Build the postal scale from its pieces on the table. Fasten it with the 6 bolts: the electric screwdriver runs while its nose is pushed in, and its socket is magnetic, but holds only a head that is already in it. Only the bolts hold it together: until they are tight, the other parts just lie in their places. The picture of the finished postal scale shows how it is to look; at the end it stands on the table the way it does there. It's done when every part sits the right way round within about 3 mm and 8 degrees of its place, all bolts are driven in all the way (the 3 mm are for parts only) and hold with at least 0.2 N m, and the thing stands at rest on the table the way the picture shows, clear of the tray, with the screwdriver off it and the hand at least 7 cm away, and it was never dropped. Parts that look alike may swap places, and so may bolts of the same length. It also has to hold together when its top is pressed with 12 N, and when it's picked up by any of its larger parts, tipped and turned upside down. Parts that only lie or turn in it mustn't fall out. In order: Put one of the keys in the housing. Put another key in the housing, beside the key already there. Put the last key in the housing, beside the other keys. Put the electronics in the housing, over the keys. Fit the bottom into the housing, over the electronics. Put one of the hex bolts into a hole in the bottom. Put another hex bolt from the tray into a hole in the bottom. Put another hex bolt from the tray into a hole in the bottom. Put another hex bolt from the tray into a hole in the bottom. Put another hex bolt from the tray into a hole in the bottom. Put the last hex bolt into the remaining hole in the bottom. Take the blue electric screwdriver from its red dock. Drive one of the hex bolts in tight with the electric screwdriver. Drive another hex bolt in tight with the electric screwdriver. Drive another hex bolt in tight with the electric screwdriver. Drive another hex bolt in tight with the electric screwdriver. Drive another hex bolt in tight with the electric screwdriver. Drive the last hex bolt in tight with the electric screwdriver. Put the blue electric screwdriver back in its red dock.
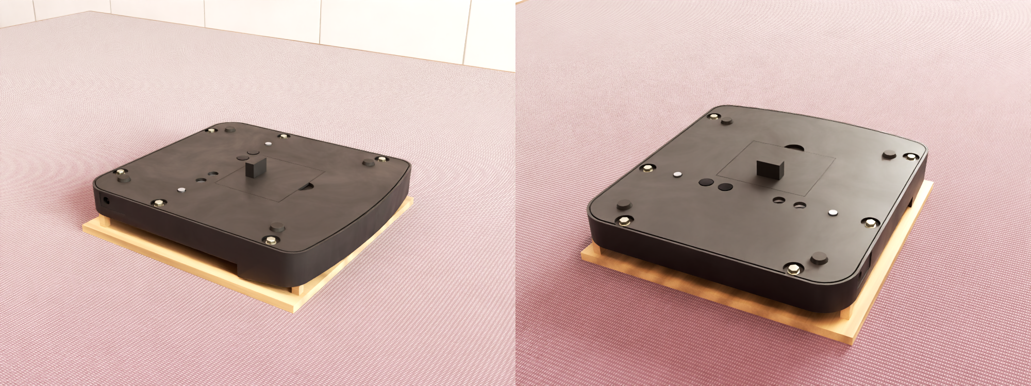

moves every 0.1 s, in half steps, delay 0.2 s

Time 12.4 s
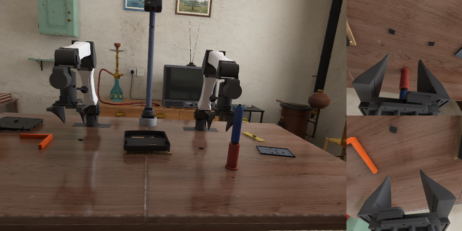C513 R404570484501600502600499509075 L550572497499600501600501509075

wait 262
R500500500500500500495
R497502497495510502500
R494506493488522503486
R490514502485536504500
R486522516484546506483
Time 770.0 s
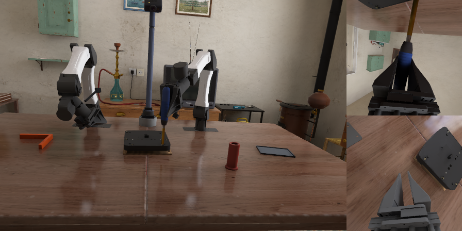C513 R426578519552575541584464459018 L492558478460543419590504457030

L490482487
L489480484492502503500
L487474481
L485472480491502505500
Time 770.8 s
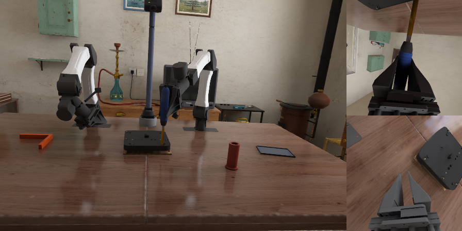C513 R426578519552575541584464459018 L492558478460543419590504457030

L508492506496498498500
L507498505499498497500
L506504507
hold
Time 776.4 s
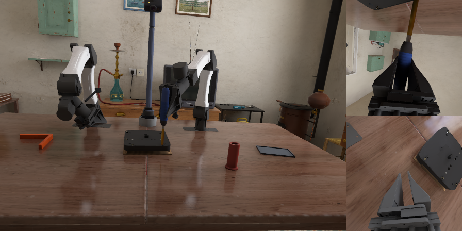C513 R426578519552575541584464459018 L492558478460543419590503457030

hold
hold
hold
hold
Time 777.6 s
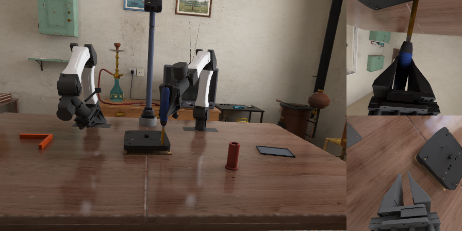C513 R426578519552575541584464459018 L492558478460543419590503457030

hold
hold
hold
hold
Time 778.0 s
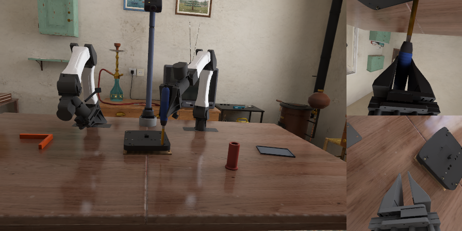C513 R426578519552575541584464459018 L492558478460543419590503457030

hold
hold
hold
hold
L502506505501504498500
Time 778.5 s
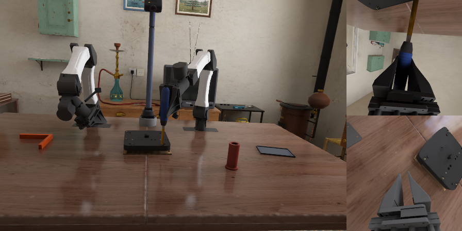C513 R426577519552575541584464459018 L492558478460543419590503457030

L492512508500518500500
L484518512504534500500
L479526523508548501500
L478526530510558502500
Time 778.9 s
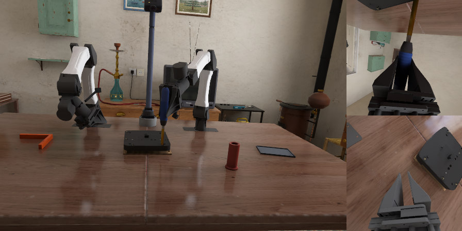C513 R426577519552575541584464459018 L492558478456543422588503452030

L474516530507568503500
L472510534507576503500
L477510538511582505500
L482512540513584506500
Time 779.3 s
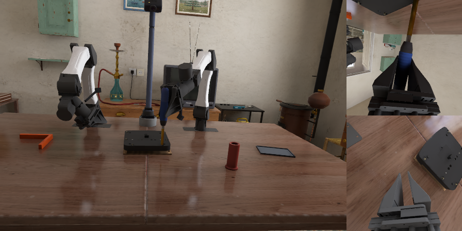C513 R426577519552575541584464459018 L491559479440543432576503435030

L488512541515584506500
L493512541515580506500
L497510536513574506500
L500508530510564507500
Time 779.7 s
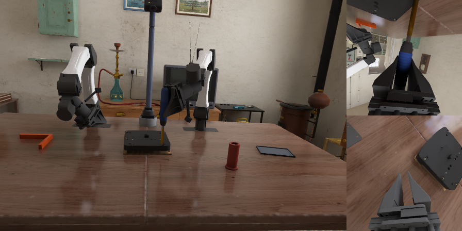C513 R426577519552575541584464459018 L491559480421543457550505414030

L500506524510554507500
L502500510507540505500
L505494483498524504500
L505486465490510502500
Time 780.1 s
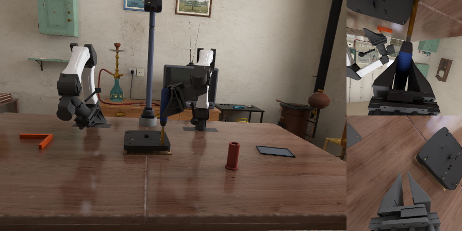C513 R426577519552575541584464459018 L491559480412543480526508404030

L500476470484496502500
L500470471480482500500
L502468466478468499500
L506468461477454498500
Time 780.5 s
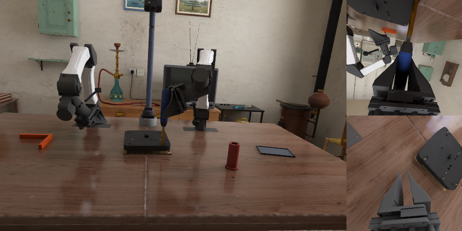C513 R426577519552575541584464459018 L491559480412543482525511404030

L513468456477440498500
L518470453479426497500
L525470454481418498500
L529474460483412499500
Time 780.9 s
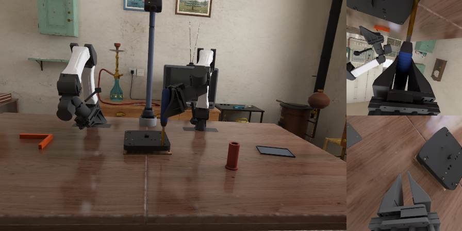C513 R426577519552575541584464459018 L491559480417543465542508410030

L531476465485412500500
L527478473487414501500
L525478478488422501500
L523480484490430502500
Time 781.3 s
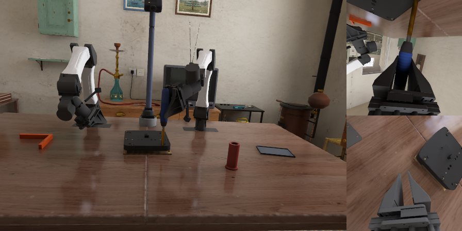C513 R426577519552575541584464459018 L492559479434544439569506428030

L518480488490442502500
L512486492493452501500
L504500495496464500500
L500512496498474499500
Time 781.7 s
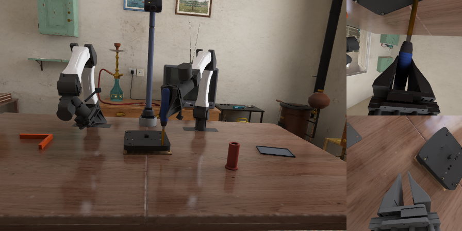C513 R426577519552575541584464459018 L492559479452544424585504448030

L497514497
hold
hold
hold
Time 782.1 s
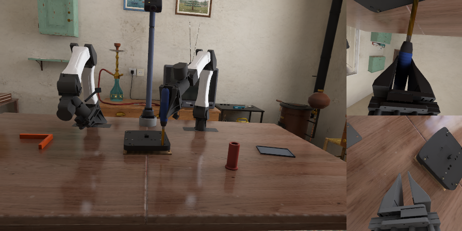C513 R426577519552575541584464459018 L492559478460544420590503456030

hold
hold
hold
hold
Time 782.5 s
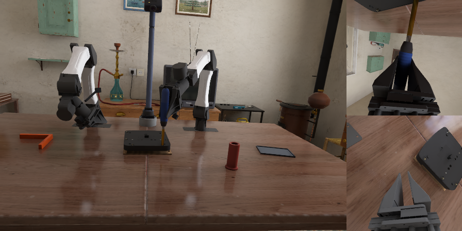C513 R426577519552575541584464459018 L492559478460544419590503457030

hold
hold
hold
hold
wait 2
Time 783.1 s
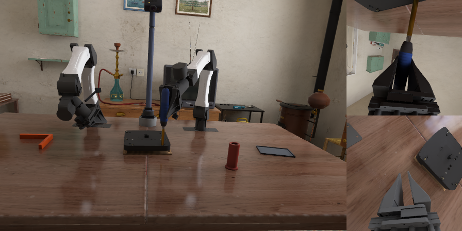C513 R426577519552575541584464459018 L492559478460544419590503457030

hold
hold
hold
hold
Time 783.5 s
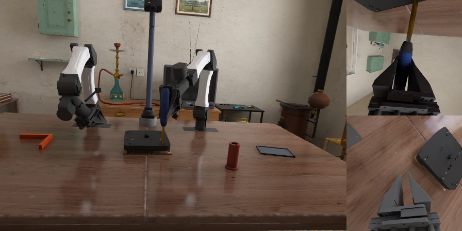C513 R426577519552575541584464459018 L492559478460544419590503457030

hold
hold
hold
hold
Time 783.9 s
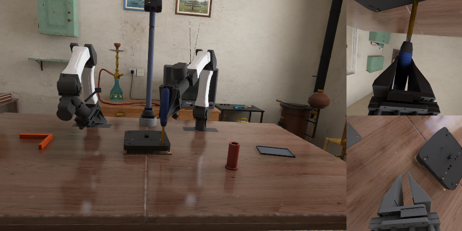C513 R426577519552575541584464459018 L492559478460544419590503457030

hold
hold
hold
hold
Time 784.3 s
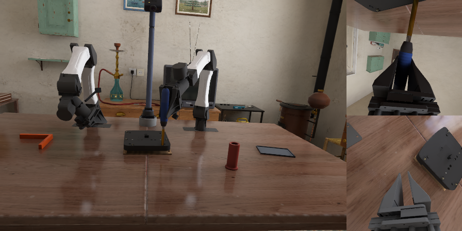C513 R426577519552575541584464459018 L492559478460544419590503457030

hold
hold
hold
hold
hold
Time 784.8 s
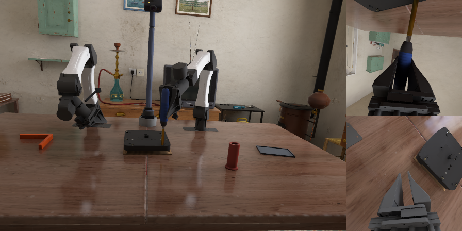C513 R426577519552575541584464459018 L492559478460544419590503457030

hold
hold
hold
hold
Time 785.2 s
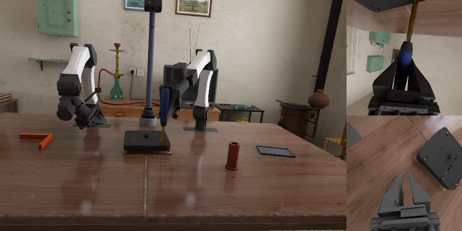C513 R426577519552575541584464459018 L492559478460544419590503457030

hold
hold
hold
hold
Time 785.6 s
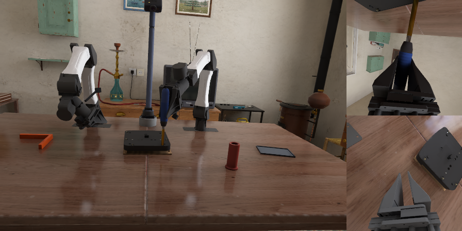C513 R426577519552575541584464459018 L492559478460544419590503457030

hold
hold
hold
hold
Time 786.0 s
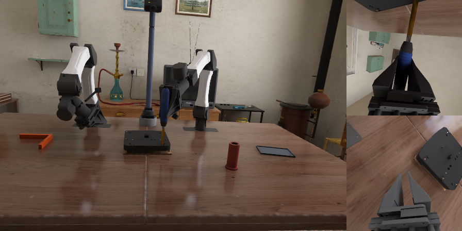C513 R426577519552575541584464459018 L492559478460544419590503457030

hold
hold
hold
hold
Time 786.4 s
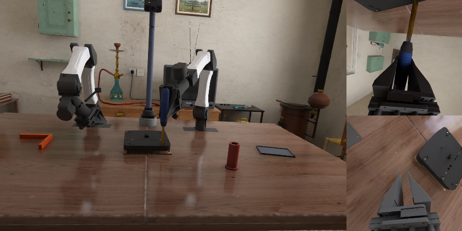C513 R426577519552575541584464459018 L492559478460544419590503457030

hold
hold
hold
hold
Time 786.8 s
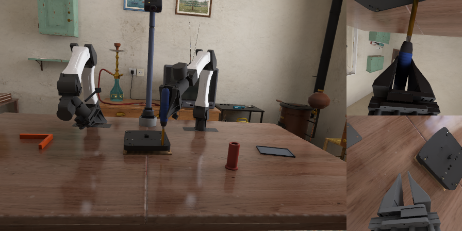C513 R426577519552575541584464459018 L492559478460544419590503458030

hold
hold
hold
hold
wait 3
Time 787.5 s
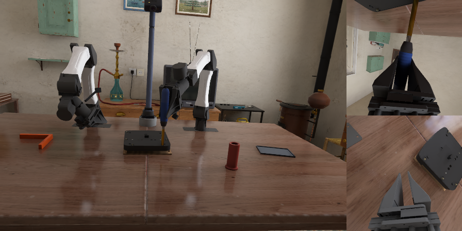C513 R426577519552575541584464459018 L492559478460544419590503458030

hold
hold
hold
hold
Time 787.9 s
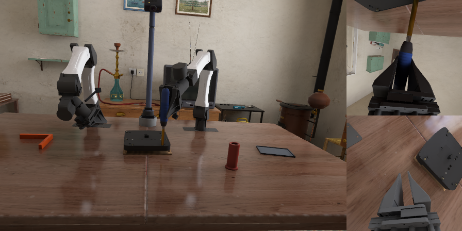C513 R426577519552575541584464459018 L492559478460544419590503458030

hold
hold
hold
hold
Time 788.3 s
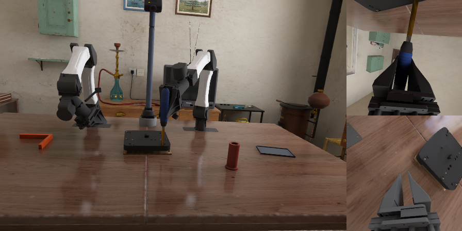C513 R426577519552575541584464459018 L492559478460544419590503458030

hold
hold
hold
hold
